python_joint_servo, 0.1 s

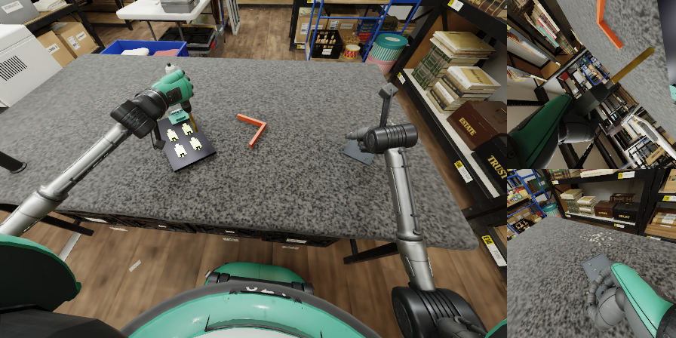R joints 16 16 -5 112 -3 -79 98, 574 -257 83, 57 41 -71, 33 -91 -26, 0, tips 18 41 106, 19 53 107, 7 45 63, -10 43 56, -22 42 51. L joints 19 52 -18 117 -1 -31 -39, 618 298 227, 87 49 -5, -48 87 10, 0, tips 35 -64 103, 21 -40 66, 5 -38 66, -9 -34 62, -22 -33 59. Torso joints 230. Base. Camera 136 8 508, 55 7 -83, 10 -99 -1
right.servo_j([0.278, 0.274, -0.092, 1.958, -0.045, -1.372, 1.718])
right.gripper.move(0.000)
right.move_thumb(0.018, 0.041, 0.106)
right.move_index(0.019, 0.053, 0.107)
right.move_middle(0.007, 0.045, 0.063)
right.move_ring(-0.010, 0.043, 0.056)
right.move_little(-0.022, 0.042, 0.051)
left.servo_j([0.328, 0.910, -0.317, 2.036, -0.021, -0.534, -0.678])
left.gripper.move(0.000)
left.move_thumb(0.035, -0.064, 0.103)
left.move_index(0.021, -0.040, 0.066)
left.move_middle(0.005, -0.038, 0.066)
left.move_ring(-0.009, -0.034, 0.062)
left.move_little(-0.022, -0.033, 0.059)
torso.move(0.230)
base.move(0.000, 0.000, 0.000)

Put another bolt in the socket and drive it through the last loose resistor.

right.servo_j([0.132, 0.294, -0.027, 2.018, 0.177, -1.060, 1.637])
right.move_thumb(0.018, 0.044, 0.104)
right.move_index(0.020, 0.050, 0.105)
right.move_ring(-0.010, 0.043, 0.057)
left.servo_j([0.471, 0.939, -0.404, 2.094, 0.099, -0.620, -0.726])
left.move_thumb(0.034, -0.065, 0.102)
left.move_index(0.021, -0.047, 0.059)
left.move_middle(0.005, -0.045, 0.059)
left.move_ring(-0.010, -0.041, 0.055)
left.move_little(-0.022, -0.042, 0.047)
